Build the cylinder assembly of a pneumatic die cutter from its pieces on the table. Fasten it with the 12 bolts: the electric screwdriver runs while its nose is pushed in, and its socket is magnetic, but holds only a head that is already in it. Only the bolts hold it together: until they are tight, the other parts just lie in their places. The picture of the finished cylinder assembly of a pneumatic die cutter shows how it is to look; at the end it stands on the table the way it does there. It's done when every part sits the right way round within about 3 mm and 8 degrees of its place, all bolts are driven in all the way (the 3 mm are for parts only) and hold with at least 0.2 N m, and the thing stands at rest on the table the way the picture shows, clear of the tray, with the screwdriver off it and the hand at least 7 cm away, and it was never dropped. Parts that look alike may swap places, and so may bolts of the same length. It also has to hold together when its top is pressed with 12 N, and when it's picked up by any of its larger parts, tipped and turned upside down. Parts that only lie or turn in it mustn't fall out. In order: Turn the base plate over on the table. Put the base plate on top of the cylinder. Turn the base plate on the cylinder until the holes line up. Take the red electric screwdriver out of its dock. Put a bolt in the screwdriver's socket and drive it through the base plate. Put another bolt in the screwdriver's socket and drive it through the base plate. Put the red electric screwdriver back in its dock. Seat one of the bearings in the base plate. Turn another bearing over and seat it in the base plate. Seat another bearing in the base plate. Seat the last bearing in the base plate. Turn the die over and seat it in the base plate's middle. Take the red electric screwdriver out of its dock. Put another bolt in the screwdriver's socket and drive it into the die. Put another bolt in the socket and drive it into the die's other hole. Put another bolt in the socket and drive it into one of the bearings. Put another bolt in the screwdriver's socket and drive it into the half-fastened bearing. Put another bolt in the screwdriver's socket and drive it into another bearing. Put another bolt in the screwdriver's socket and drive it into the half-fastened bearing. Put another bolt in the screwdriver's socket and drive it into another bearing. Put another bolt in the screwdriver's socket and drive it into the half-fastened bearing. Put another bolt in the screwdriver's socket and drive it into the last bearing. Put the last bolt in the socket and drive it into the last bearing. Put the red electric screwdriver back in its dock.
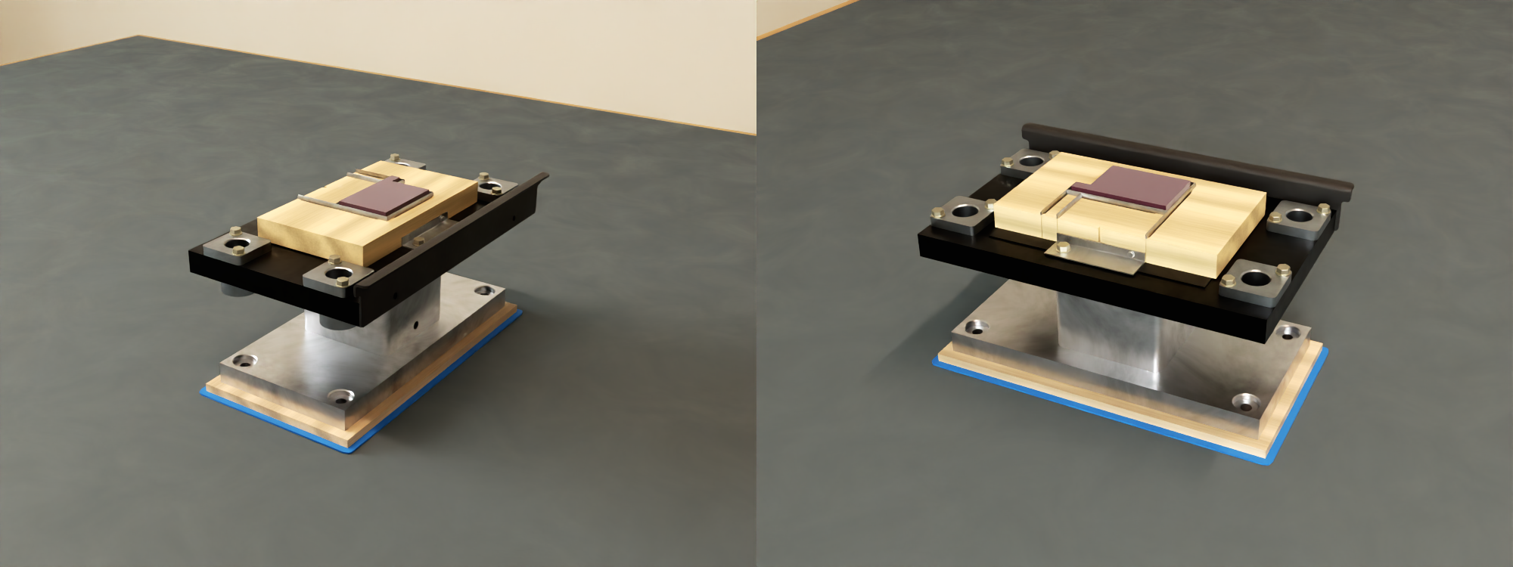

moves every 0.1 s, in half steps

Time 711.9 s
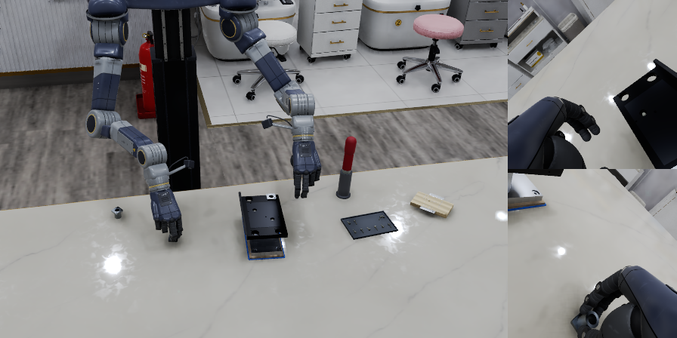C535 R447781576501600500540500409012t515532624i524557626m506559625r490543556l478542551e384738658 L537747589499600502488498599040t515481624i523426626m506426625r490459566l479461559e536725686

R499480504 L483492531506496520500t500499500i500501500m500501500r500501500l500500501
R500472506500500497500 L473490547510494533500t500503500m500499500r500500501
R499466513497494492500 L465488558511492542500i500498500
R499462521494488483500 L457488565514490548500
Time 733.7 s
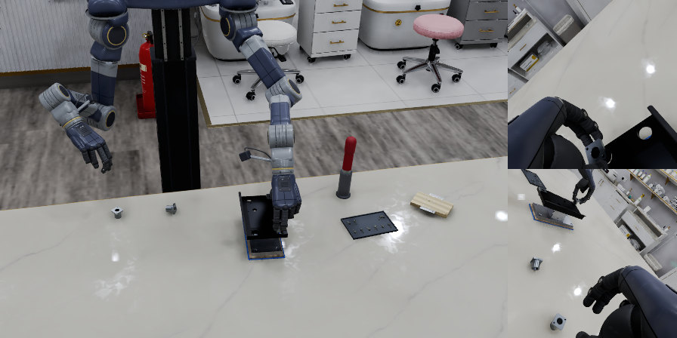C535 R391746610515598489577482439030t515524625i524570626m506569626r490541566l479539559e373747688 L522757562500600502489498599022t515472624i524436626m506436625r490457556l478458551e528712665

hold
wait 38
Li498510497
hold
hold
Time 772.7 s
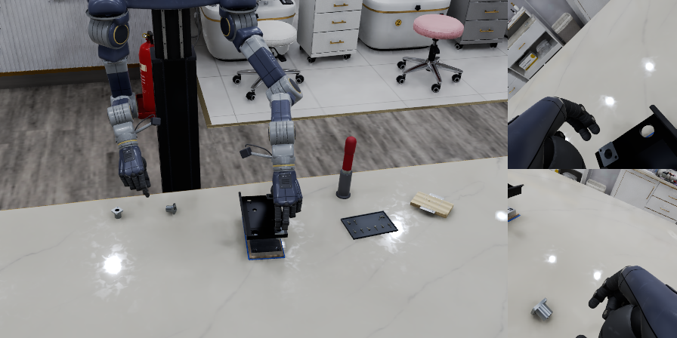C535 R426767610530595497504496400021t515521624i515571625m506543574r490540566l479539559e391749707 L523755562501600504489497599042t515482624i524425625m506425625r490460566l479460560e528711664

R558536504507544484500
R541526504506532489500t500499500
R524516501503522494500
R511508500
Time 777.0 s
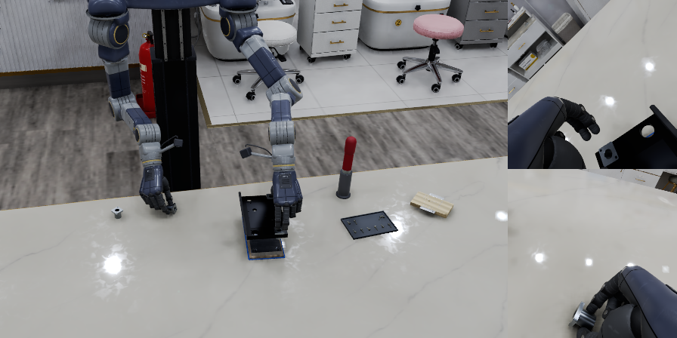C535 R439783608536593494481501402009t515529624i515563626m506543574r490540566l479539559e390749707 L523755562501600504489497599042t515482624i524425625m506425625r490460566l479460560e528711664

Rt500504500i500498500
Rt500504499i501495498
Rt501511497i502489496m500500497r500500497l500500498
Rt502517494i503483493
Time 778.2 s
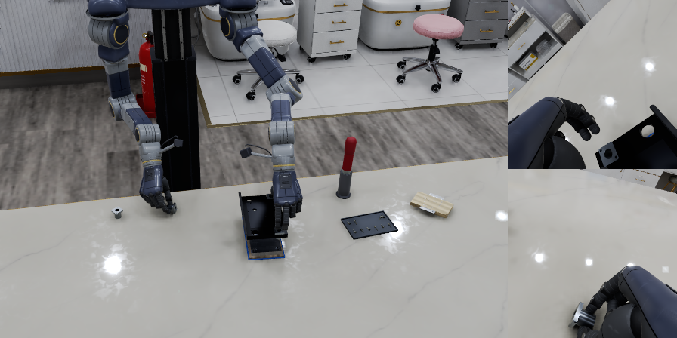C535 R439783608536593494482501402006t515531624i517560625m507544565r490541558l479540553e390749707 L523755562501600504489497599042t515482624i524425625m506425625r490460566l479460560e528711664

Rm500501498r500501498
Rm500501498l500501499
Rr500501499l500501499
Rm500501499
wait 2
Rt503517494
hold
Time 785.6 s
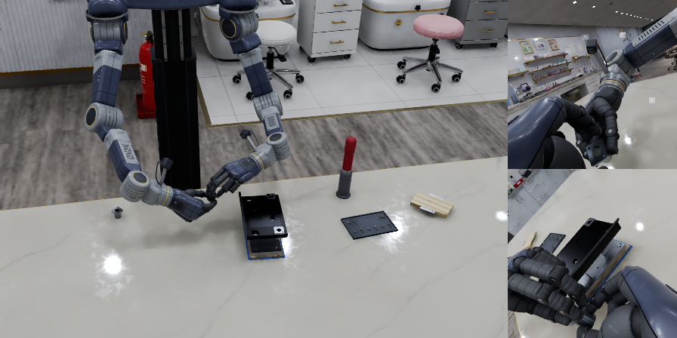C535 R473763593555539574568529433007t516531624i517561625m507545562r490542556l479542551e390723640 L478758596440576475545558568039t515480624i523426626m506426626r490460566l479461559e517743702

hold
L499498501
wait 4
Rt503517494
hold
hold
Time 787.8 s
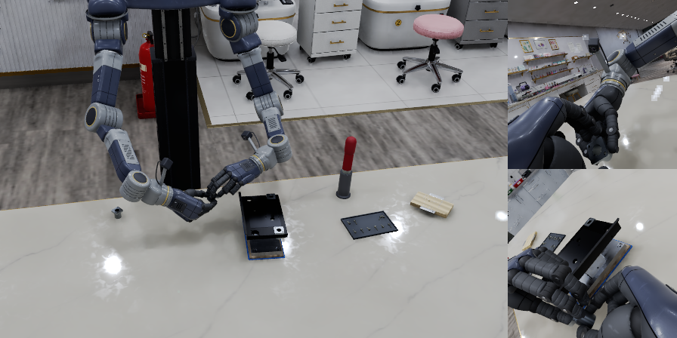C535 R473763593555539574568529433007t517531624i517561625m507545562r490542556l479542551e390723640 L478759596438575476544558568039t515480624i523426626m506426626r490460566l479461559e518742701

L496502501501500501500t500498501i500504500m500503500
Lt500495501i500506500m500506500
Lt500495500i500506500
Lt500494500i500506500m500506500
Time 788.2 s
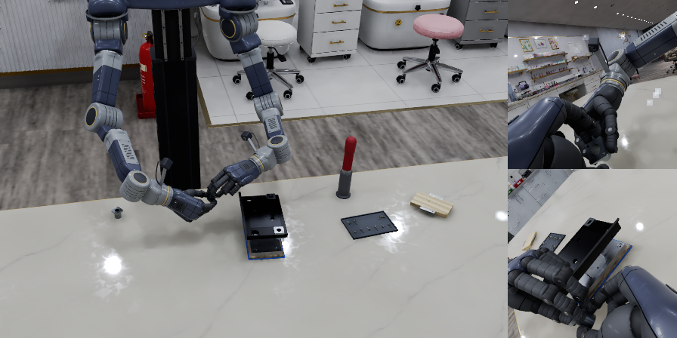C535 R473763593555539574568529433007t517531624i517561625m507545562r490542556l479542551e390723640 L477759596438575477544558569030t515476625i523432626m506431626r490460566l479461559e518742700

Lt500494500i500506500m500506500
Lt500495500i500504500m500506500
Lt500498499i500503499m500502499
Rt503517494 Lt501491497i499505498m500504498r500500499l500500499
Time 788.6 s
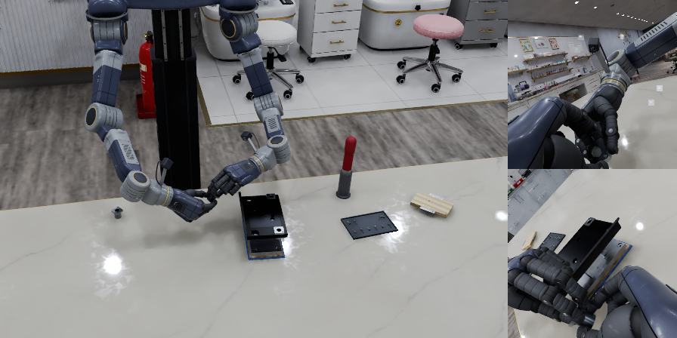C535 R473763593555539574568529433007t516531624i517561625m507545562r490542556l479542551e390723640 L477759596438575477544558569024t515474625i524435626m507434626r490460566l479461559e518742700

Lt501484495i499508497m499507496r500500497l500500497
Lt502482494i499510497m499509496
Lt502483495r500500497l501500497
Lr500500497l501499498
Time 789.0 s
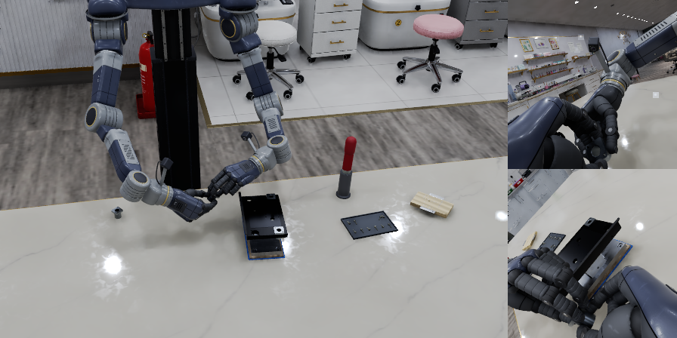C535 R473763593555539574568529433007t517531624i517561625m507545562r490542556l479542551e390723640 L477759596438575477544558569022t515471624i524435625m506435625r490460563l479461556e518742700

L500498503l501499498
Lr500500497l500500498
Ll500500498
Lr500499497l500500498
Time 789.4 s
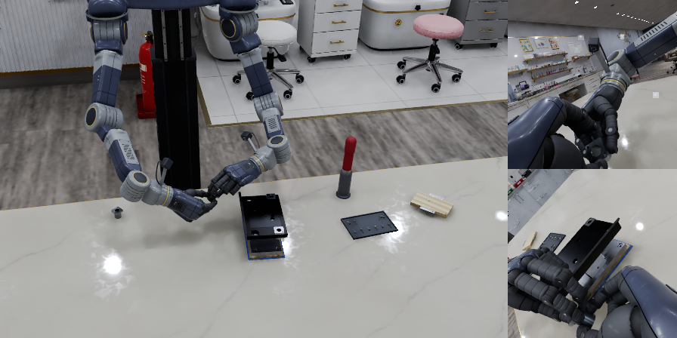C535 R473763593555539574568529433007t517531624i517561625m507545562r490542556l479542551e390723640 L477759596438575477544558569022t515472624i524435625m506435625r490460559l479460553e518742700

Rt502517495 Ll500499498
hold
Lr499499498l500499499
hold
Lr499499499l500499499
Lr500498499
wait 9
Lt501484495i498510497
Rt501517494
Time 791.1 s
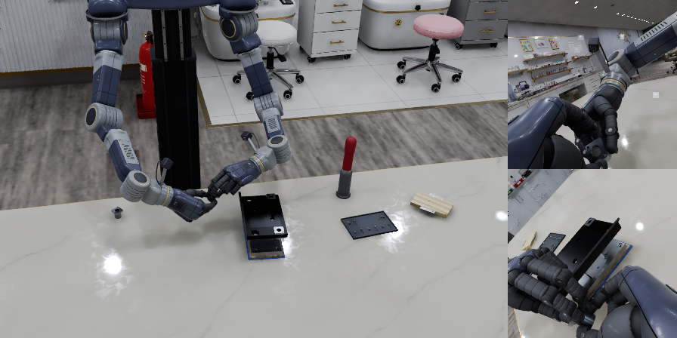C535 R473763593555539574568529433007t517531624i517561625m507545562r490542556l479542551e390723640 L477759596438575477544558569022t515472624i524435625m506435625r490457556l478458551e518742700

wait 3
R497498503
hold
Rt501510497i501490497
Rt500502500i500498500 Lt501484496
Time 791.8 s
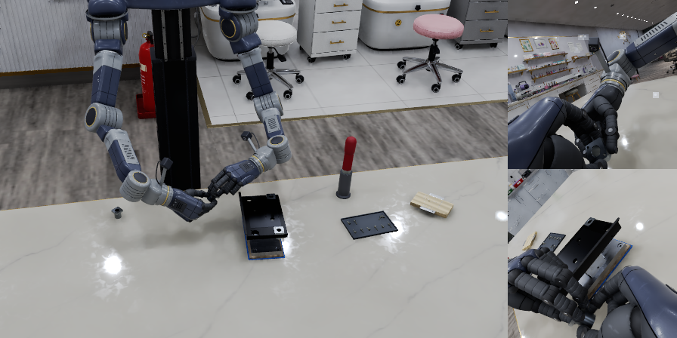C535 R473763593555539574568529433007t517531624i517561625m507545562r490542556l479542551e389724640 L477759596438575477544558569022t515472624i523435625m506435625r490457556l478458551e518742700

Rt500499500i500501500
Rt500497500i500502500 Lm500508497
Rt500497499i500503499
Rt500495500i500505500m500499502r500499501l500499501 Lt502483495
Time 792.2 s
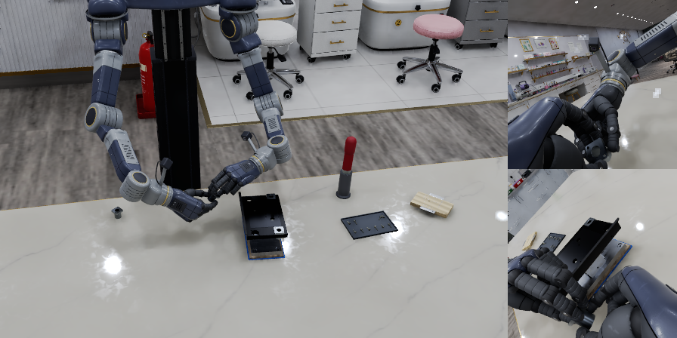C535 R473763593555539574568529433011t516528624i516564626m507545562r490542556l479542551e389724640 L477759596438575477544558569022t514472624i523436625m506435625r490457556l478458551e518742700

Rt499496500i499505500m500499505r500497503l501498503
Rm500499506r500498506l500498505 L499498501
Rm500500506
Rm500500506r500500503
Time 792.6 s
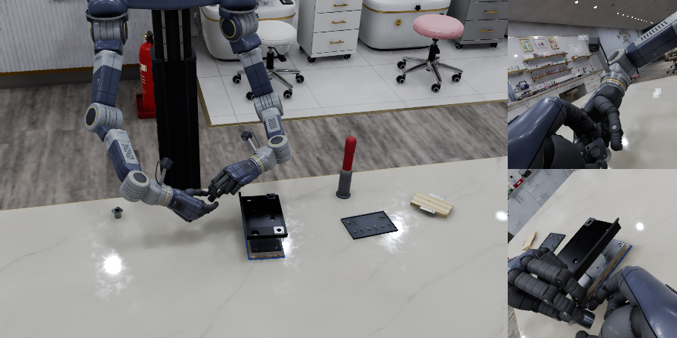C535 R473763593555539574568529433017t516525624i516569626m507544569r490540561l479539555e389724640 L477759596438575477544558569022t514472624i523436625m506435625r490457556l478458551e518742700

R497500500m500500505r500500502l500500502 L500496503
R493500499m500499503r500500502 L504494504e510494499
R486502494r500500503l500500503 L508488506501498499500
R479504487m499500501r500500503 L516480507503496497500
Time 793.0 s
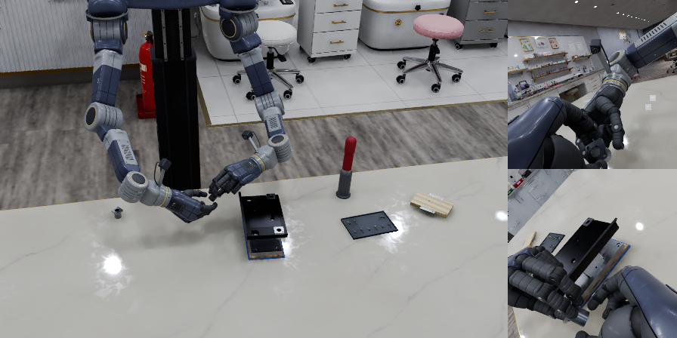C535 R472763592555539574568529433017t516525624i516569626m507543574r490540564l478539558e390723640 L479758596438575477543557569022t514472624i523436625m506435625r490457556l478458551e519742701

R470504484497500500500 L523472509507490493500
R459500487493498501500 L533466504513482487500
R443494494486498506500 L540464503518474482500
R428486504476496510500 L544462499521468476500
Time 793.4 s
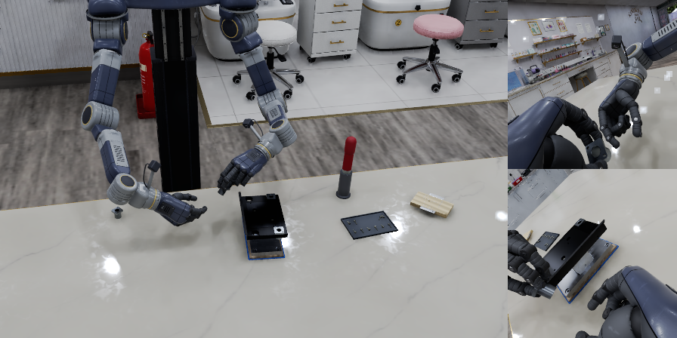C535 R463764589554544572568527432017t516525624i516569626m506544574r490540566l478539559e385723640 L486752597448582477539547579022t514472624i523436625m506435625r490457556l478458551e521741703

R417478515467496513500e418528537 L544464496523464475500
R411472527462494515500 L541472496527460473500
R409468534459494515500 L537484500527458473500
R414468532460494514500 L527496504526460472500
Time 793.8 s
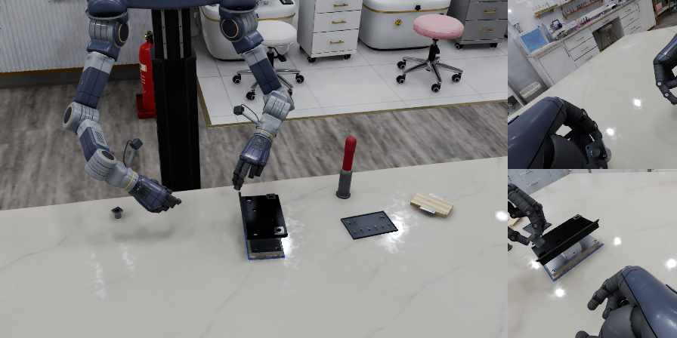C535 R443759593546568558568515428017t516525624i516569626m506544574r490540566l478539559e368730651 L496747596472594482520524595022t514472624i523436625m506435625r490457556l478458551e527737700

R415470534462492515500 L518506510524462473500
R412472537460492517500 L513514510523464475500
R409472537458492517500e459522566 L510520510520468477500
R411474538458492517500 L508524509516476482500
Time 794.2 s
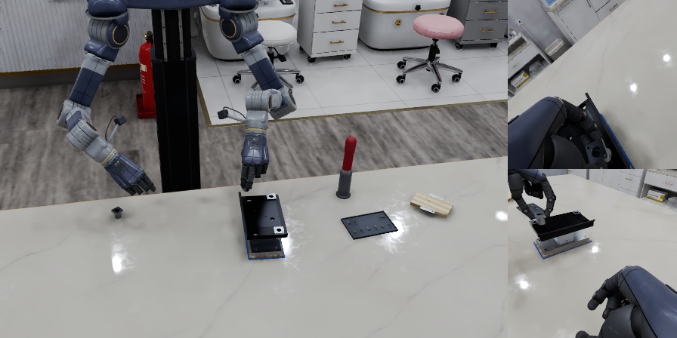C535 R424754599534587535570501429017t516525624i516569626m506544574r490540566l478539559e358736666 L500750598494600494497505600022t514472624i523436625m506435625r490457556l478458551e527735694

R409474539458492517500 L507528507513484487500
R405474541458492517500 L504526504507492493500e500496494
R404476537460492517500 L503522503503496497500
R412480534463492517500 L500516503
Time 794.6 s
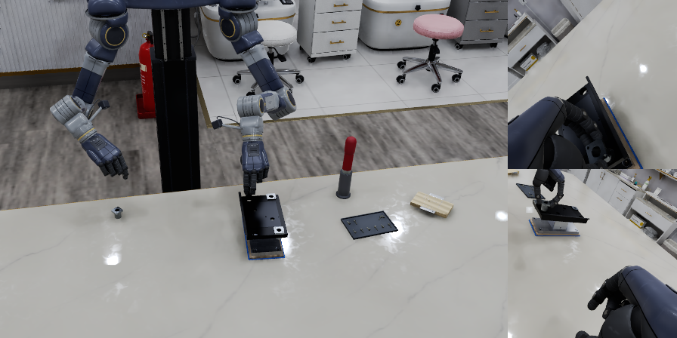C535 R403749606522597506574487434017t516525624i516569626m506544574r490540566l478539559e357741683 L502756599500600500488500599022t514472624i523436625m506435625r490457556l478458551e527735692

R428486527469494514500 L499510501
R449490520480496508500e507508533
R470494513489496506500
R487496507
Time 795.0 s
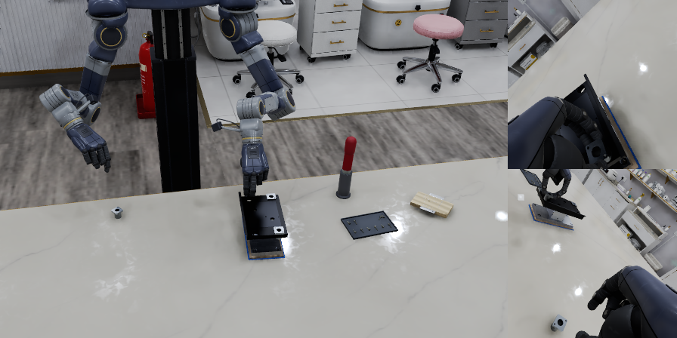C535 R391746610515598489577482439017t516525624i516569626m506544574r490540566l478539559e360744692 L501757599500600500488500599022t514472624i523436625m506435625r490457556l478458551e527735693

hold
Lt503483495
hold
hold
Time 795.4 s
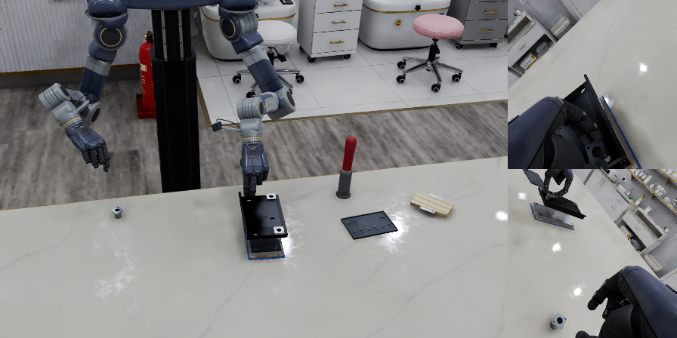C535 R391746610514598489577482439017t516525624i516569626m506544574r490540566l478539559e360744692 L501757599500600500488500599022t515472624i523436625m506435625r490457556l478458551e527735693

Lt502483495
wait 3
Lt501483495
hold
hold
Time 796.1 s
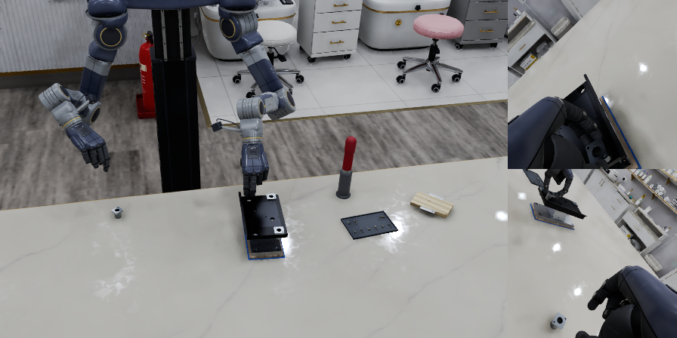C535 R391746610514598489577482439017t516525624i516569626m506544574r490540566l478539559e359744692 L501757599500600500488500599022t515472624i523436625m506435625r490457556l478458551e527735693

hold
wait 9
Lm500507498
hold
hold
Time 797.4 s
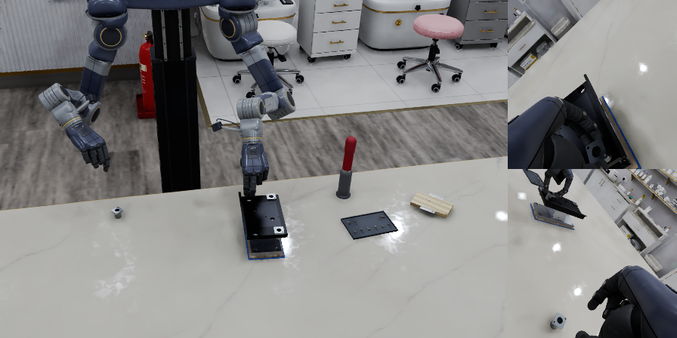C535 R391746610514598489577482439017t516525624i516569626m506544574r490540566l478539559e359744692 L501757599500600500488500599022t515472624i523436625m507435625r490457556l478458551e527735693

hold
Lm499508497
hold
hold
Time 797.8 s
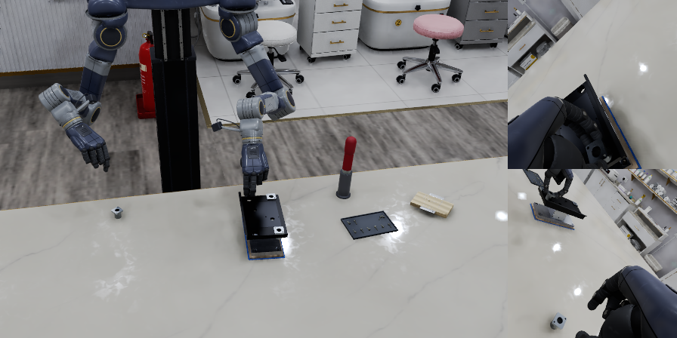C535 R391746610514598489577482439017t516525624i516569626m506544574r490540566l478539559e359744692 L501757599500600500488500599022t514472624i523436625m506435625r490457556l478458551e527735693

hold
hold
hold
Lt502483495
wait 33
Li499509498
hold
hold
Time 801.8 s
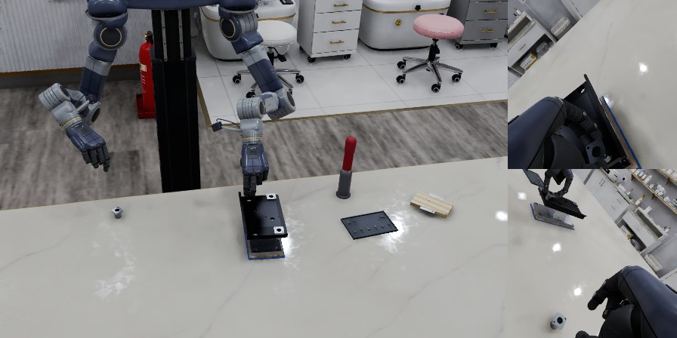C535 R391746610514598489577482439017t516525624i516569626m506544574r490540566l478539559e359744692 L501757599500600500488500599022t515472624i523436626m506435625r490457556l478458551e527735693

Li499509497
hold
hold
hold
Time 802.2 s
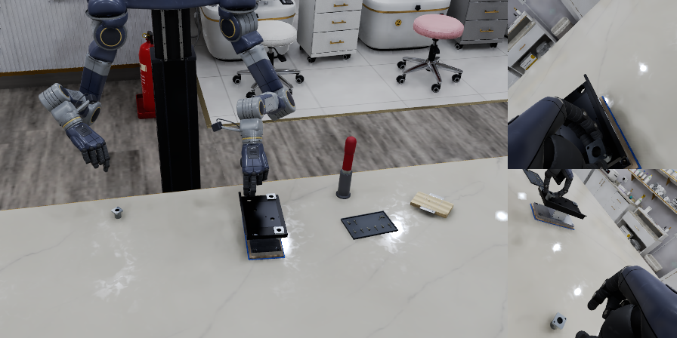C535 R391746610514598489577482439017t516525624i516569626m506544574r490540566l478539559e359744692 L501757599500600500488500599022t515472624i523436625m506435625r490457556l478458551e527735693

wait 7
Lt503483495
hold
hold
Lt502483495
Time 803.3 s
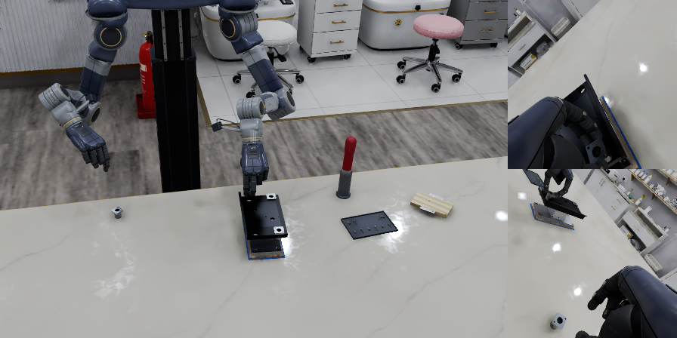C535 R391746610514598489577482439017t516525624i516569626m506544574r490540566l478539559e359744692 L501757599500600500488500599022t515472624i524436625m506435625r490457556l478458551e527735693

hold
hold
Lt501483495
hold
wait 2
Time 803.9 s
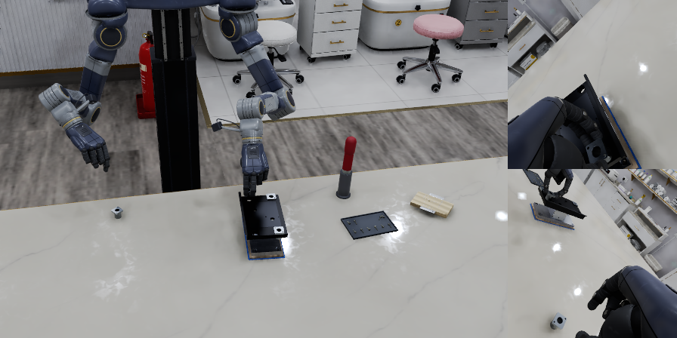C535 R391746610514598489577482439017t516525624i516569626m506544574r490540566l478539559e359744692 L501757599500600500488500599022t515472624i524436625m506435625r490457556l478458551e527735693

hold
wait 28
L501500499506500500500
L504500496514498503500
L504500493520498503500
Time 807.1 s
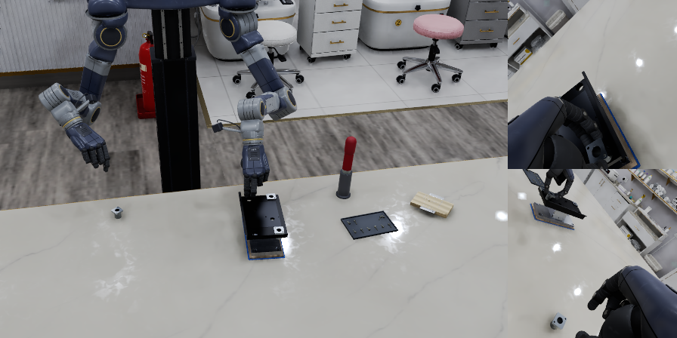C535 R391746610514598489577482439017t516525624i516569626m506544574r490540566l478539559e359744692 L502757599499600507488492599022t515472624i524436625m506435625r490457556l478458551e527733690

L504500493520500503500
L503500494520500503500
L501500496520498503500
L500502497513498501500
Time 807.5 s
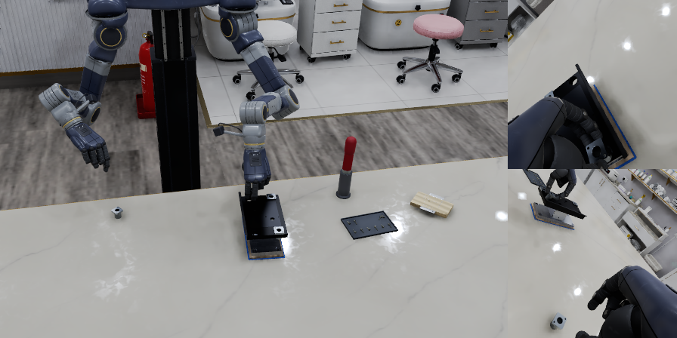C535 R391746610514598489577482439017t516525624i516569626m506544574r490540566l478539559e360744692 L502758598497597522487478597022t515472624i524436625m506435625r490457556l478458551e528728681

L500504500
L501504501
hold
L501500501497500500500
